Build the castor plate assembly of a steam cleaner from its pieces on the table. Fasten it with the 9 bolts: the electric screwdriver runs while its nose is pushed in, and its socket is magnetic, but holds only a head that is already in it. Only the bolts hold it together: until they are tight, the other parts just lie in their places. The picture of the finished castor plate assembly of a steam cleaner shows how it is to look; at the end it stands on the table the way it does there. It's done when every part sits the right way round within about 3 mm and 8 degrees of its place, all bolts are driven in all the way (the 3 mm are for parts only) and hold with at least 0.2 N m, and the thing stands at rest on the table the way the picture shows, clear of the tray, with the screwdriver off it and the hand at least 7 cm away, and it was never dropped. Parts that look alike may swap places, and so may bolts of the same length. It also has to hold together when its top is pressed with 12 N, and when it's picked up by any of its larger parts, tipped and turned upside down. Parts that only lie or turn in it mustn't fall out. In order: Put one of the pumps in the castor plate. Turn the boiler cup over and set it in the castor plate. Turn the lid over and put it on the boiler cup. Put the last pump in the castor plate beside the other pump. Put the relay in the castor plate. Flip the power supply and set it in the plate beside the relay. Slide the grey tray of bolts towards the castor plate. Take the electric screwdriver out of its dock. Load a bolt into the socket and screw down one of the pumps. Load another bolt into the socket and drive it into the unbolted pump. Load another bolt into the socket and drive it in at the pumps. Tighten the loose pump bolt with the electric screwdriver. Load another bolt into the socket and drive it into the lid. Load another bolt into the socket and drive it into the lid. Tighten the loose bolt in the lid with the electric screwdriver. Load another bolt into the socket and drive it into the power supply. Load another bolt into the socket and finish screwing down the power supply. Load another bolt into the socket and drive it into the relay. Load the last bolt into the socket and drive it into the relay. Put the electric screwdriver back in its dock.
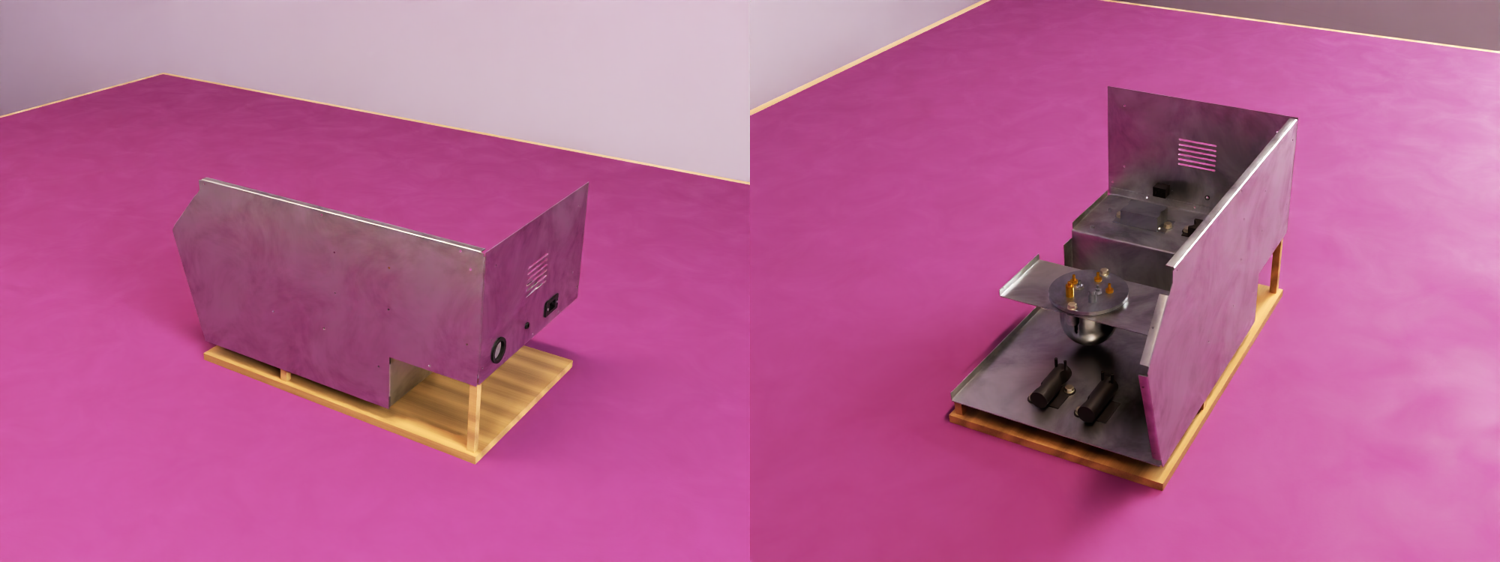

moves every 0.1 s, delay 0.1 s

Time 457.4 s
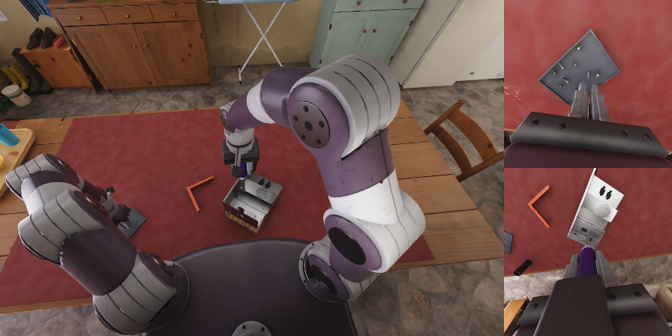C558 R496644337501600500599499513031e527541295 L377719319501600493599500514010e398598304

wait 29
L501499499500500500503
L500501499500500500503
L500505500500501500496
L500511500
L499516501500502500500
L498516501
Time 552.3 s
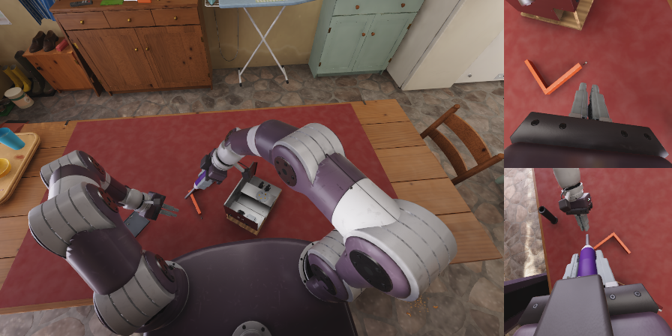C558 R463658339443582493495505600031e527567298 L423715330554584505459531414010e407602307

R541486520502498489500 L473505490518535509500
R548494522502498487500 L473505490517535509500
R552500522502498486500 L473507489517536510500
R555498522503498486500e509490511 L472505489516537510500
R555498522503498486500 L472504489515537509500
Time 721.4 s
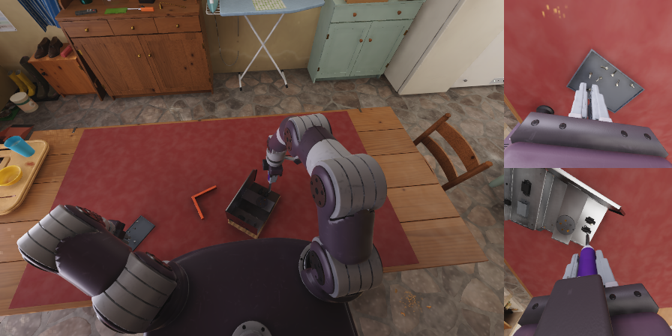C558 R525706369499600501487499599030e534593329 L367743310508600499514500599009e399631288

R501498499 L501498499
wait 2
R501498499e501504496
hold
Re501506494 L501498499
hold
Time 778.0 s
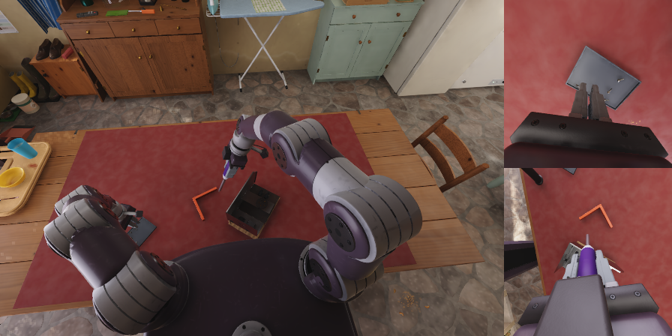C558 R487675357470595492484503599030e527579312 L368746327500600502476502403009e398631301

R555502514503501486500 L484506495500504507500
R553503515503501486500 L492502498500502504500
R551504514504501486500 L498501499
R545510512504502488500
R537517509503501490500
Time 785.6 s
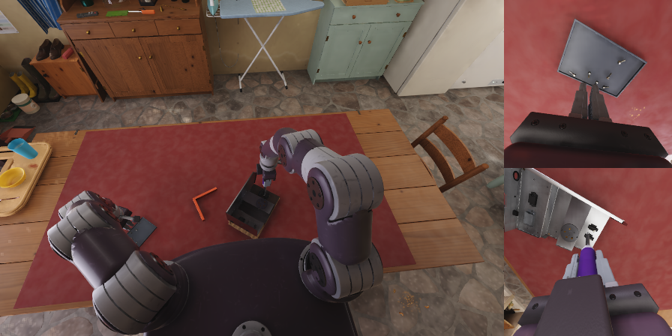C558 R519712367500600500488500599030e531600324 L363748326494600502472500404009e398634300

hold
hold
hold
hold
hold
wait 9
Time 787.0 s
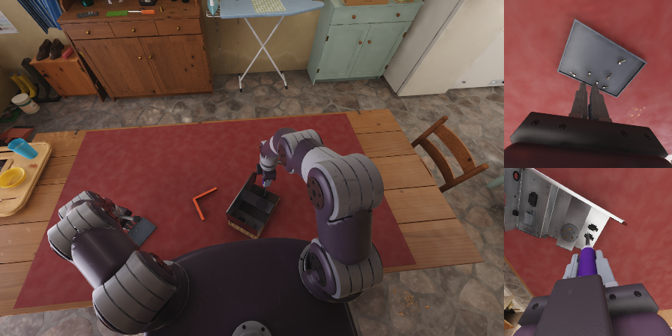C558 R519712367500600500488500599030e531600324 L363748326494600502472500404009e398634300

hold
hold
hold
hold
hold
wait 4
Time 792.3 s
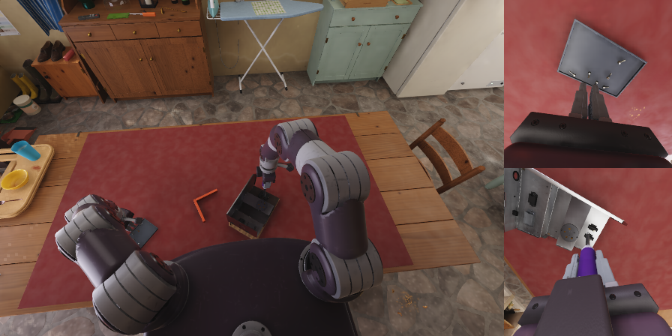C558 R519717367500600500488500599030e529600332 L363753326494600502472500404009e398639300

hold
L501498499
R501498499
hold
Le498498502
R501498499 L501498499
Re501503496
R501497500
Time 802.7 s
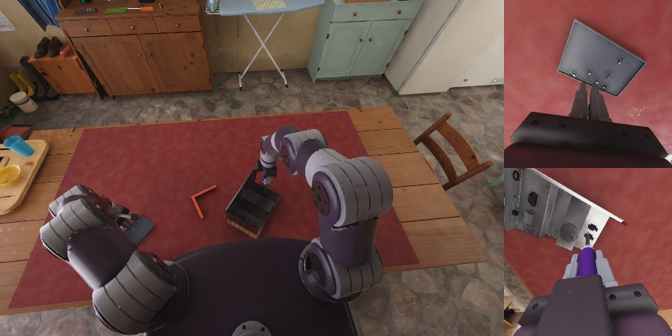C558 R520706367500600500488500599030e532597322 L363743326494600502472500404009e397627301

hold
hold
hold
hold
hold
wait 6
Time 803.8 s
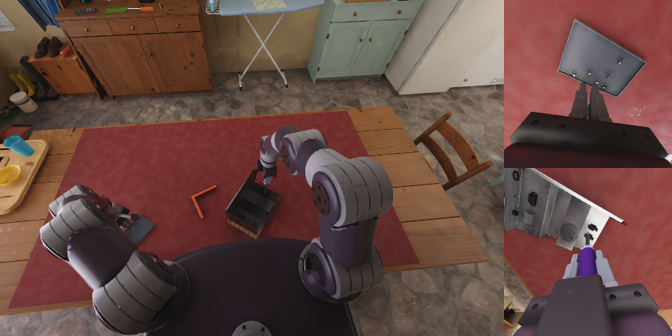C558 R520706367500600500488500599030e532597322 L363743326494600502472500404009e397627301

hold
hold
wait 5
R501501499
R501503499
R502506500
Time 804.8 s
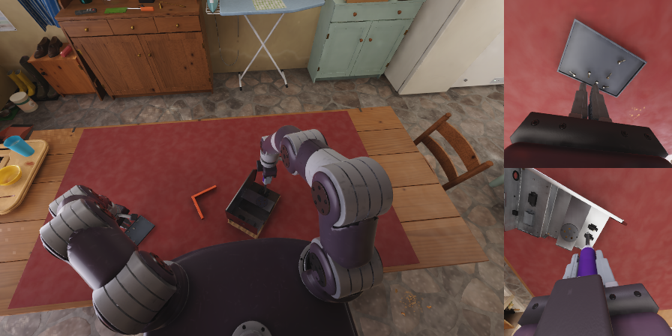C558 R520707367500600500488500599030e532598322 L363743326494600502472500404009e397627301

R503507500
R503507499
R501505500
R501504499
R501504499
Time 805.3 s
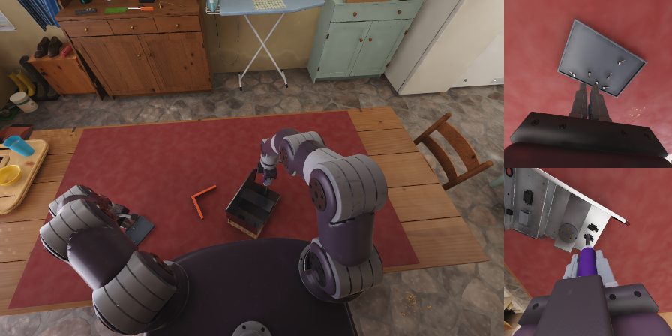C558 R520711367500600500488500599030e532601323 L363742326494600502472500404009e397627301

R501503498
R501501498
R501500498
R500500498
hold
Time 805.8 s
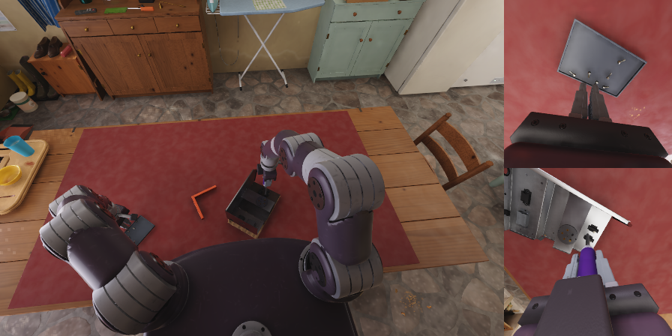C558 R520712367500600500488500599030e532602323 L363743326494600502472500404009e397627301

hold
hold
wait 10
R501498500
hold
R501499499
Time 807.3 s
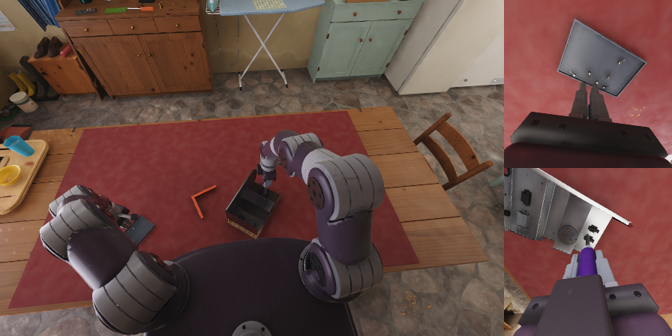C558 R520712367500600500488500599030e532602323 L363743326494600502472500404009e397627301

R502499498
hold
R502498499
hold
R502499500
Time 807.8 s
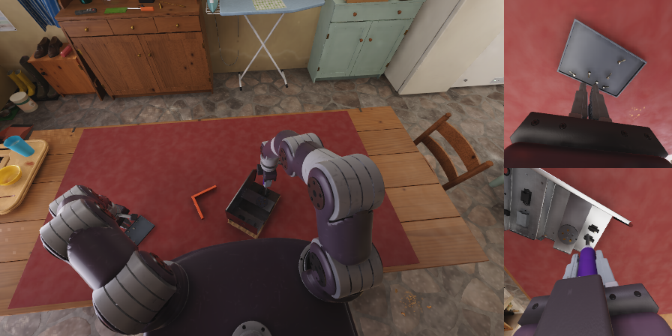C558 R520712367500600500488500599030e532602323 L363743326494600502472500404009e397627301

hold
R500498500
R499498500
R499498499
R500499497
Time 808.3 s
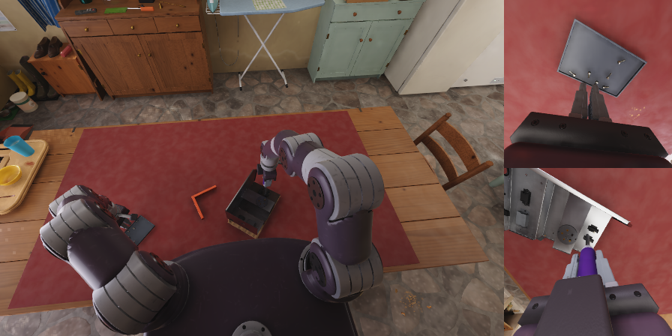C558 R520712367500600500488500599030e532602323 L363743326494600502472500404009e397627301

hold
R502499497
R503499499
R503499500
R502499501
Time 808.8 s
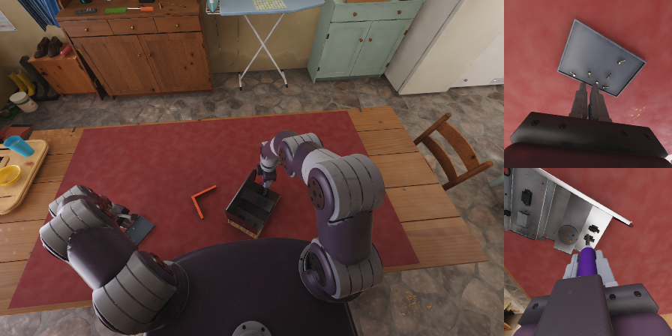C558 R520713366499600500488500599030e532602323 L363742326494600502472500404009e397627301

R501499502
R500499501
R499499500501500499500
R499499499
R500500498
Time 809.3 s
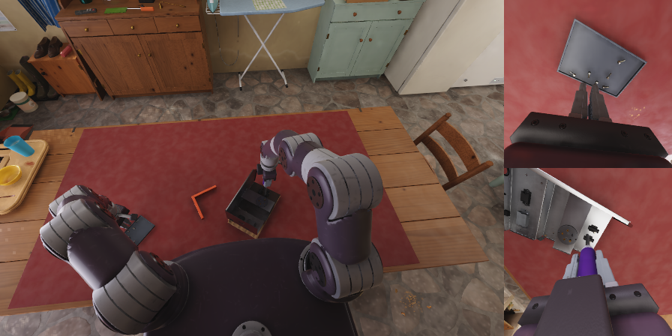C558 R520713367500600500488501599030e531603324 L363743326494600502472500404009e397627301

R501500498
R502500498
R502501499
R502502500
R502503500
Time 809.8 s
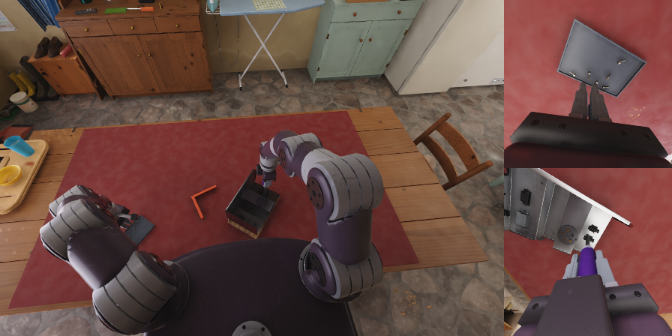C558 R520713367500600500488500599030e532603324 L363743327494600502472500404009e397627301

hold
hold
R502502499
R502503499
hold
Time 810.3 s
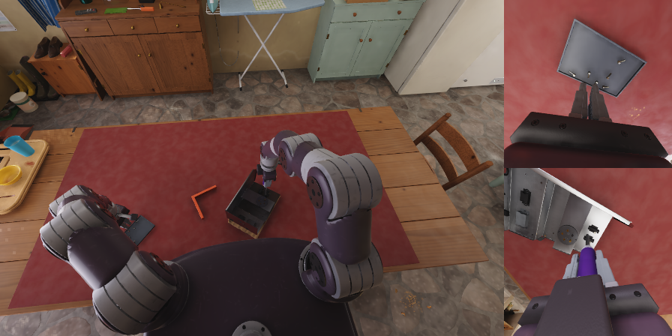C558 R520713367500600500488500599030e532603324 L363743327494600502472500404009e397627301

hold
hold
R502503499
R501503499
hold
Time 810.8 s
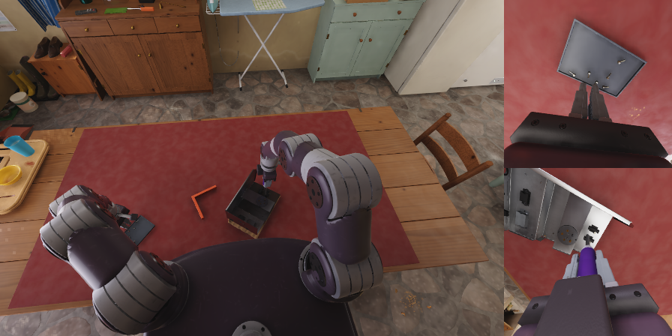C558 R520714367500600500488500599030e532603324 L363743327494600502472500404009e397627301

R502502499
hold
hold
hold
R501502499
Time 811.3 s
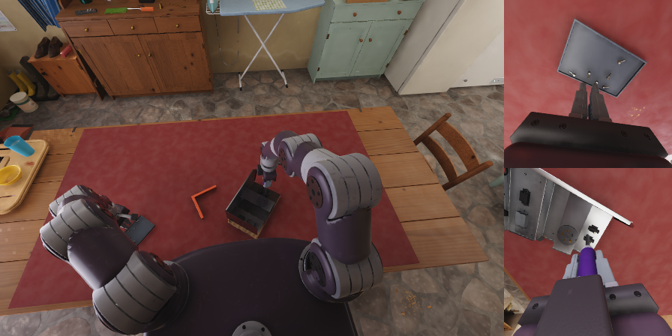C558 R520714367499600500488500599030e532603324 L363743327494600502472500404009e397627301

hold
R501503499
hold
hold
R501502499
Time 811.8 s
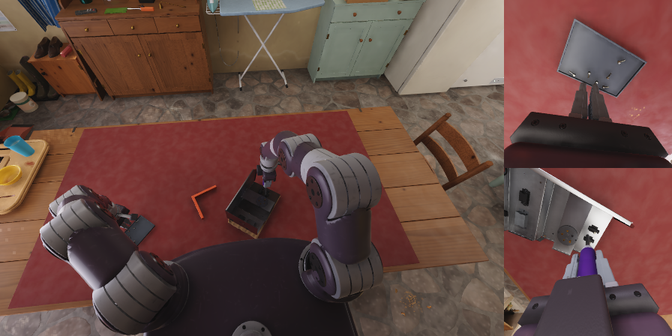C558 R520714367500600500488500599030e532604324 L363742327494600502472500404009e397627301

hold
hold
R501503499
hold
hold
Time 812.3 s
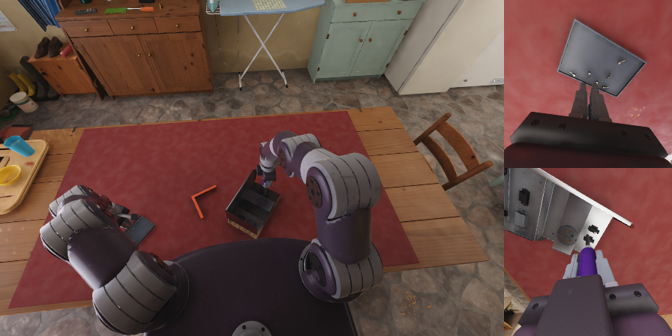C558 R520714367500600500488500599030e532604324 L363742327494600502472500404009e397627301

hold
hold
hold
hold
hold
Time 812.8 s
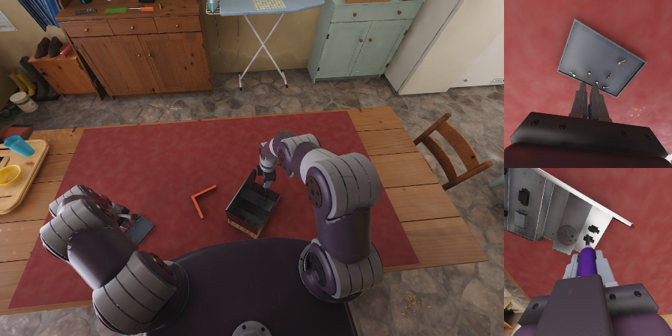C558 R520714367500600500488500599030e531604324 L363742327494600502472500404009e397627301

hold
hold
hold
hold
hold
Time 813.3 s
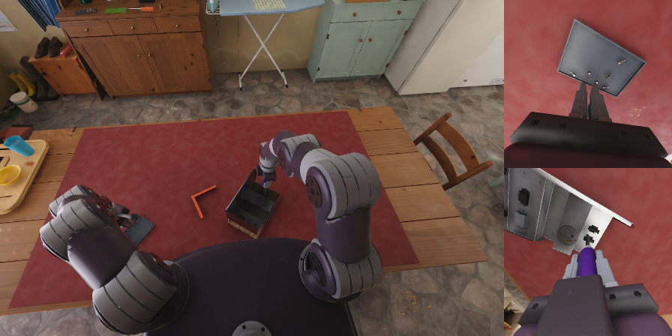C558 R520714367500600500488500599030e531604324 L363742327494600502472500404009e397627301

hold
hold
hold
hold
hold
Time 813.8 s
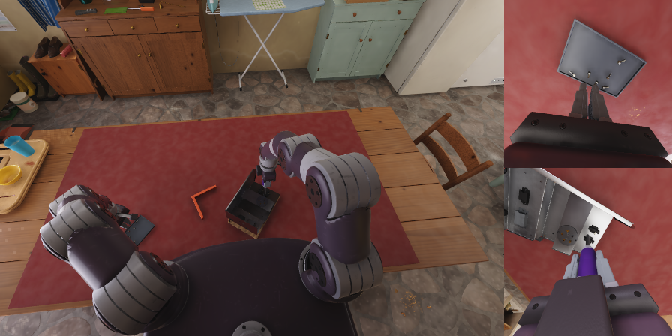C558 R520714367500600500487500599030e531604324 L363742327494600502472500404009e397627301

hold
hold
hold
hold
hold
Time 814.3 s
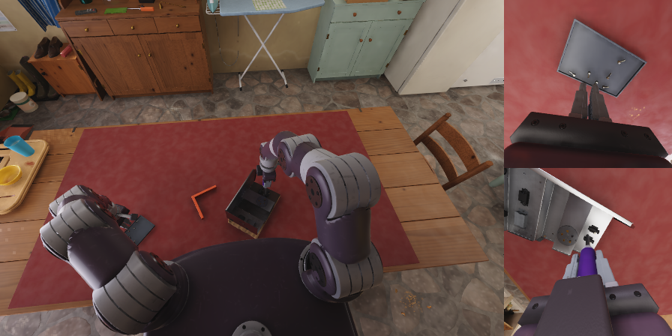C558 R520714367500600500488500599030e532604324 L363742327494600502472500404009e397627301

hold
hold
hold
hold
R502500500500499500500
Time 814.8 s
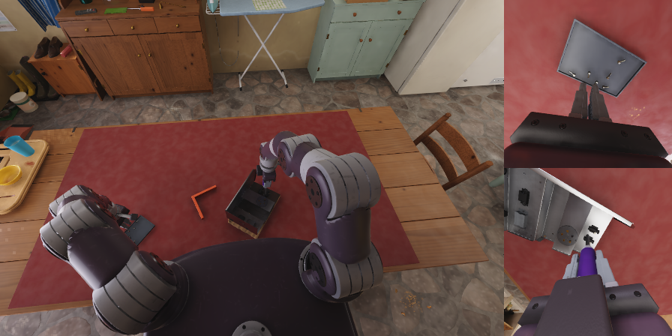C558 R520714367500600500488500599030e532604324 L363742327494600502472500404009e397627301

R502498500
R502497499501498500500
R502498499501498500500
R501497499
R501497499500499499500
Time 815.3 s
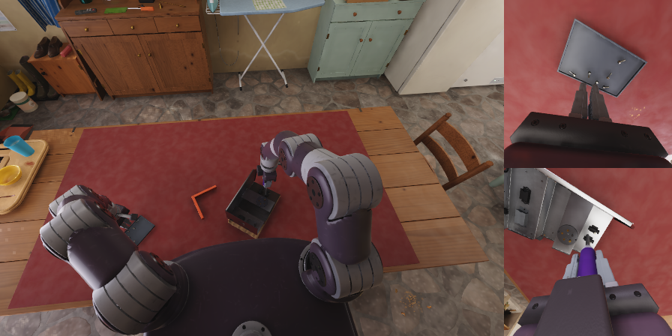C558 R520714367499600500485500599030e532603324 L363742326494600502472500404009e397627301

hold
R501497499500499500500
hold
hold
R501499499
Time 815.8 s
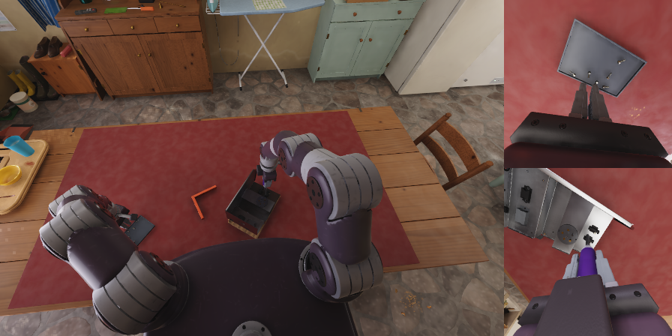C558 R520713367500600500484500599030e532603324 L363742326494600502472500404009e397627301

hold
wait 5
R501498499500499500500
R501498499500498500500
R502498499
R502498499501499500500
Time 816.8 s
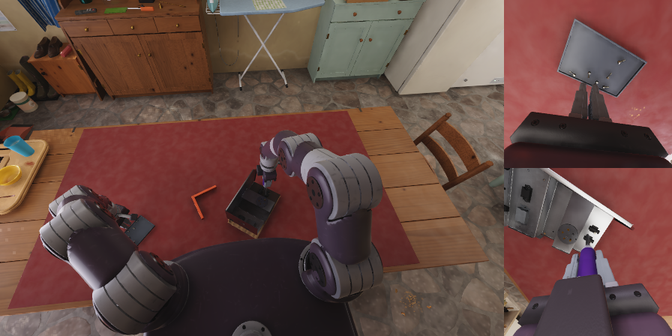C558 R520713366500600500482500598030e532603324 L363743326494600502472500404009e397627301

hold
R501498499500499500500
hold
hold
hold
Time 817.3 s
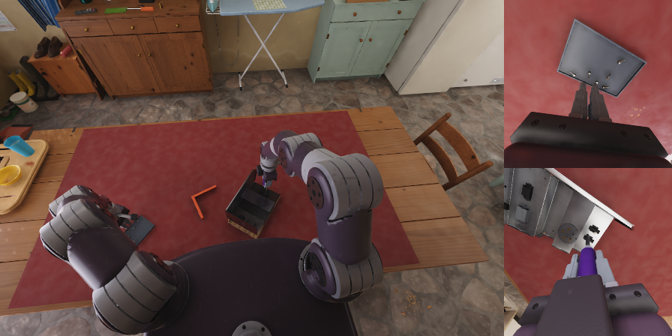C558 R520713366500600500481500598030e532602323 L363743326494600502472500404009e397627301

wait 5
R501496499
R501493499
R502489500
R504489500
R510490502500502500500
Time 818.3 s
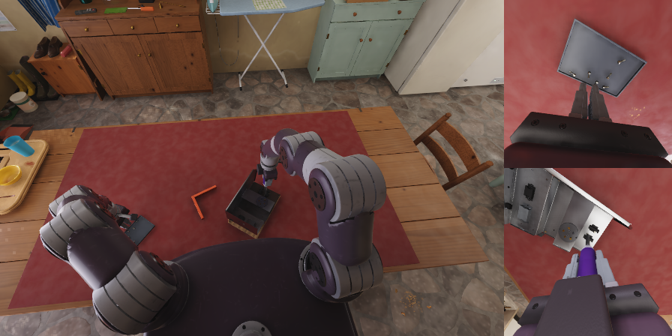C558 R521710367500600500481500598030e532600323 L363743326494600502472500404009e397627301

R514493502501504500500
R514496502501505500500
R511498501
R506498500500502500500
hold
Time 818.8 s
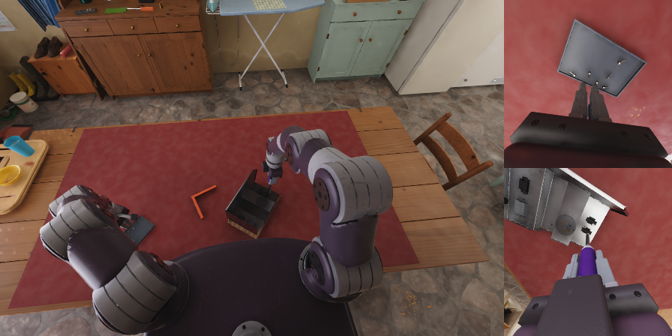C558 R526708368500600501487499599030e535598323 L363742326494600502472500404009e396627301

hold
hold
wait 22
R502500499
R502501499
R501503499
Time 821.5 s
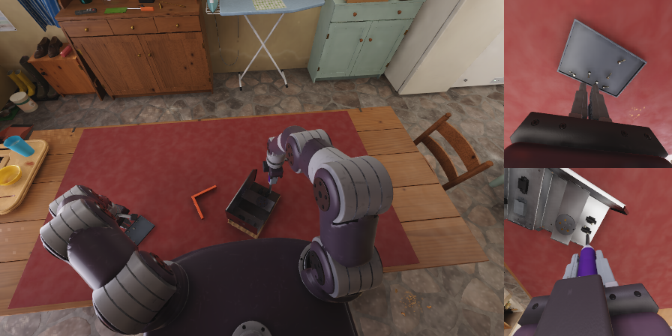C558 R526709368500600501487499599030e535599323 L363743326494600502472500404009e397627301

R501504499
R501505499
R501505499
R501503498
R501502498
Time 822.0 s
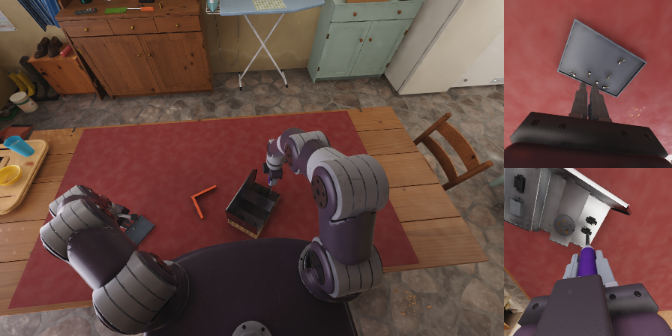C558 R526712368500600501487499599030e535601324 L363743326494600502472500404009e397627301

R500501499
R499501499
hold
R500499498
hold
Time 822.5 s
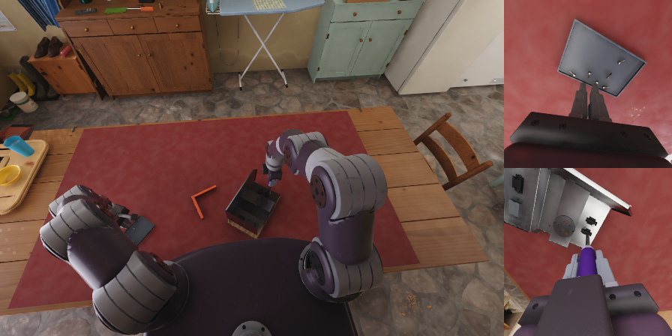C558 R525713368500600501487499599030e535602324 L363743326494600502472500404009e397627301

R502499498
hold
R503499499
R502499500
hold
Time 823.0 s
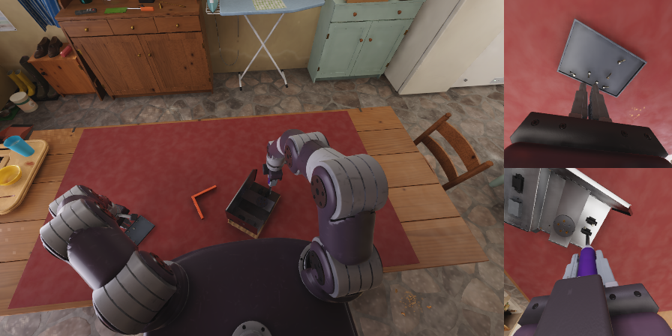C558 R526713368500600501487499599030e535602324 L363743326494600502472500404009e397627301

R500498500
R500498499
hold
R500498498
R501497498
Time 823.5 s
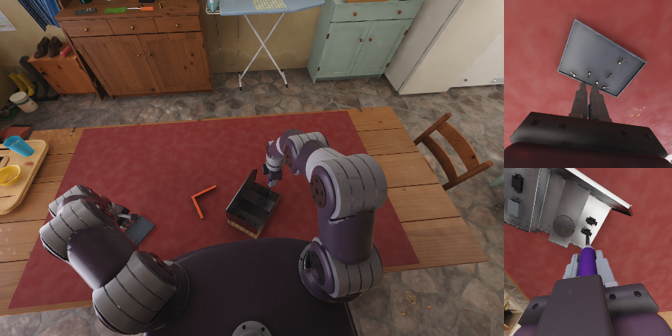C558 R526713367500600501487499599030e535602324 L363742326494600502472500404009e397627300

R502498498
R503498499
R503499499
R502498500
R502498501
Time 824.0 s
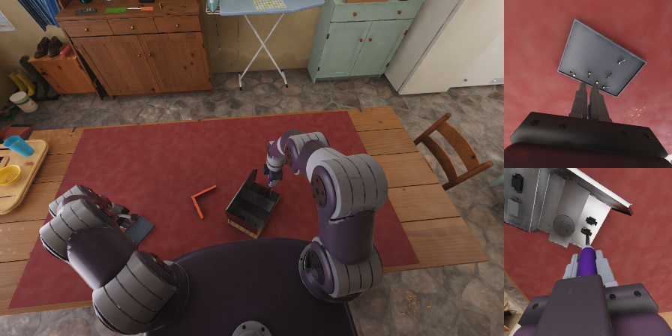C558 R526713368499600501487499599030e535602324 L363743326494600502472500404009e397627300

R500498501
hold
R499499499
R500499498
R501499498
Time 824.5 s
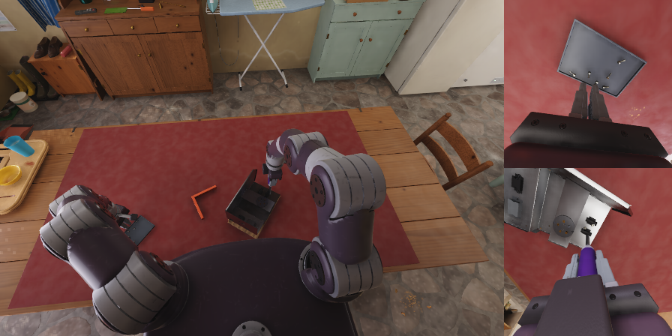C558 R526713368500600501487499599030e535602324 L363743326494600502472500404009e397627301

R502500498
R502502499
R502504499
R501504499
R501503499
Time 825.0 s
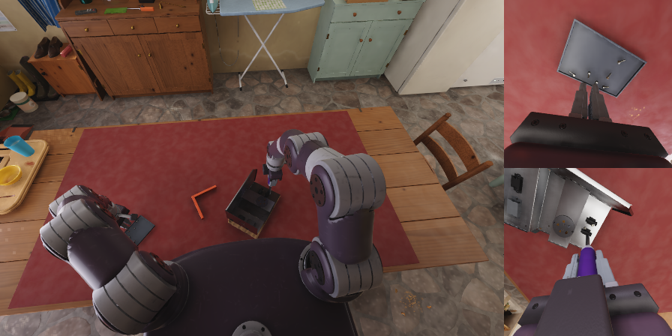C558 R526714368500600501487499599030e535603325 L363743327494600502472500404009e397627301

hold
R502503499
hold
R502503499
hold
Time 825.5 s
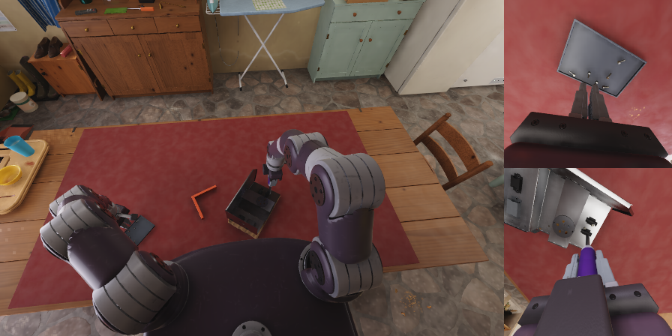C558 R526714368500600501487499599030e535603325 L363743327494600502472500404009e397627301

R502502499
hold
hold
R501503498
hold
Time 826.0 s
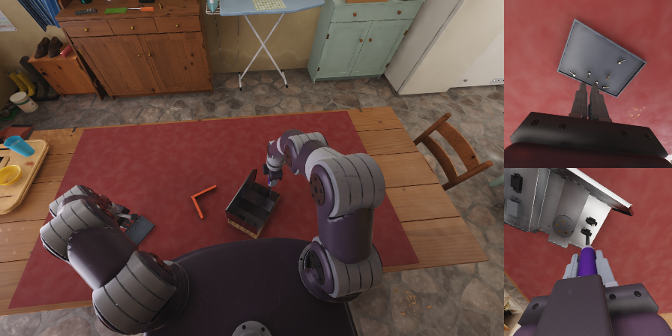C558 R526714368500600501487499599030e535603325 L363743327494600502472500404009e397627301

hold
R501503499
hold
hold
hold
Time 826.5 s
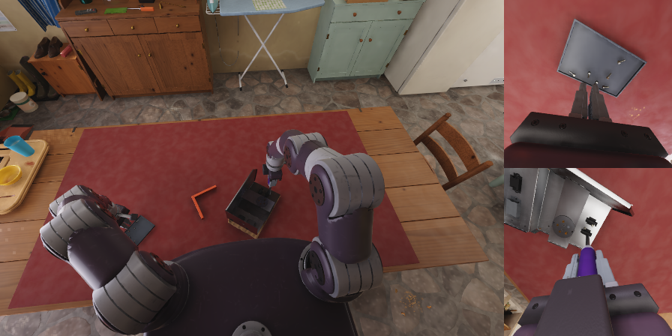C558 R526714368500600501487499599030e535603325 L363743327494600502472500404009e397627301

R501503499
hold
hold
hold
R501503499
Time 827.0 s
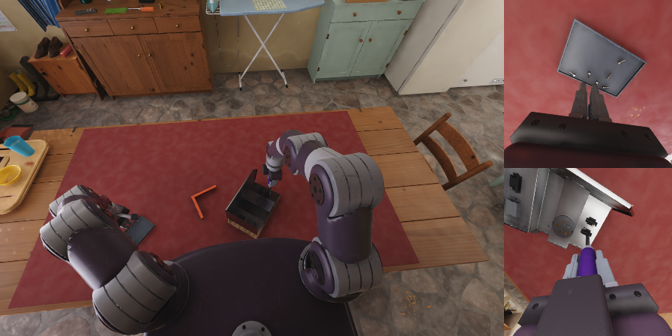C558 R526714368500600500487500599030e535603325 L363742327494600502472500404009e397627301

hold
hold
R501503499501500500500
hold
hold
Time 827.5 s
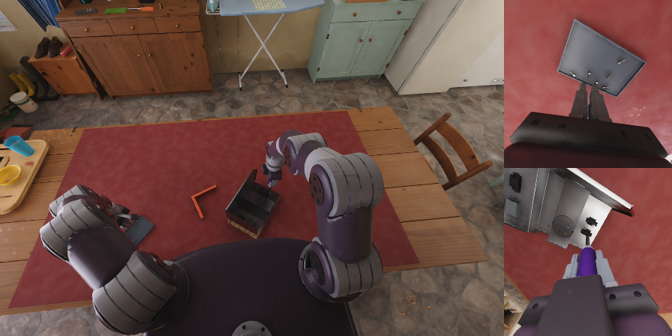C558 R526715368500600501487499599030e535604325 L363742327494600502472500404009e397627301

hold
hold
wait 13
R501501499
R501498499501499500500
R501496499501498500500
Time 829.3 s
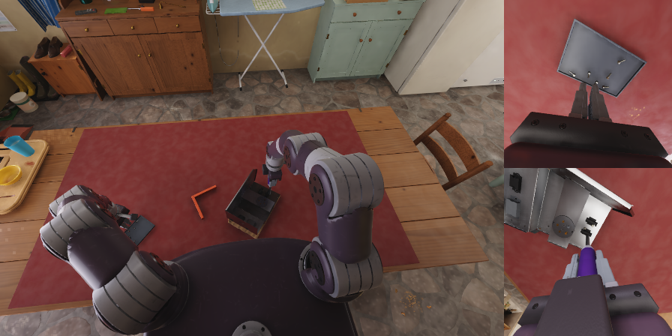C558 R526714368500600501486499599030e535603325 L363742327494600502472500404009e397627301

R501497499501498500500
R501497500500498500500
hold
R501497499501499500500
R501497498501499500500
